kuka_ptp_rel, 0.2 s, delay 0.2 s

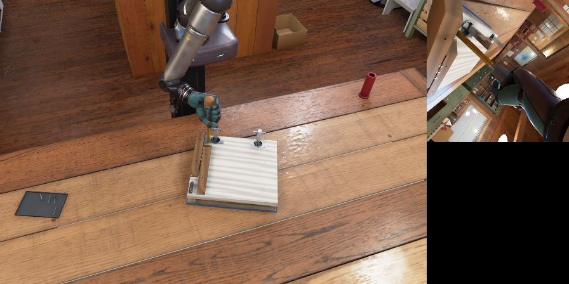R joints -1 54 -35 126 -56 -100 -79, 518 -53 199, 100 -1 -7, -1 97 -23, 0, tips 35 63 103, 20 37 69, 6 35 70, -9 28 70, -21 27 69. Torso joints 703. Base. Camera 1362 -338 1087, -64 21 -74, 31 95 1

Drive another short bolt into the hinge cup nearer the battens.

PTP_REL {A1 0.05, A2 0.23, A3 0.13, A4 -0.13, A5 0.12, A6 -0.02, A7 -0.08}
